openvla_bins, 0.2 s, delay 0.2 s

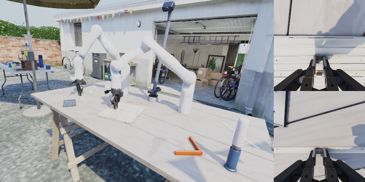R -547 22 1392, -6 96 27, -62 -25 74, 17. L -163 114 1127, -6 96 28, 35 -25 90, 17. Camera 466, 6 -96 -27

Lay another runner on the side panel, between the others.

128 128 128 128 128 128 0 128 127 128 128 128 128 0
